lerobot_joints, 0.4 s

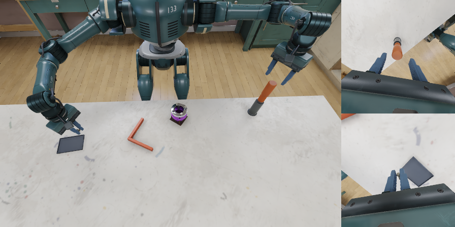R joints 69 52 -65 74 -98 93 -43, 529 -361 89, -2 11 -99, 88 -46 -7, 11. L joints 110 80 -91 95 -85 108 -39, 399 473 254, 0 0 -100, -82 -58 1, 61. Torso joints 329. Base. Camera 882 43 724, -56 0 -83, 2 100 -1
{"right_j1.pos": 69.2, "right_j2.pos": 52.3, "right_j3.pos": -65.4, "right_j4.pos": 74.3, "right_j5.pos": -97.6, "right_j6.pos": 93.4, "right_j7.pos": -42.9, "right_grip.pos": 10, "left_j1.pos": 109.5, "left_j2.pos": 79.9, "left_j3.pos": -90.9, "left_j4.pos": 94.7, "left_j5.pos": -84.9, "left_j6.pos": 108.1, "left_j7.pos": -39.3, "left_grip.pos": 56, "t1.pos": 328.7, "forward.pos": 0.0, "left.pos": 0.0, "turn_left.pos": 0.0}

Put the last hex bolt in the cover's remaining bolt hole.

{"right_j1.pos": 66.4, "right_j2.pos": 49.8, "right_j3.pos": -64.4, "right_j4.pos": 85.8, "right_j5.pos": -93.9, "right_j6.pos": 91.8, "right_j7.pos": -39.9, "right_grip.pos": 0, "left_j1.pos": 109.5, "left_j2.pos": 79.9, "left_j3.pos": -90.9, "left_j4.pos": 94.7, "left_j5.pos": -84.9, "left_j6.pos": 108.1, "left_j7.pos": -39.3, "left_grip.pos": 56, "t1.pos": 328.7, "forward.pos": 0.0, "left.pos": 0.0, "turn_left.pos": 0.0}
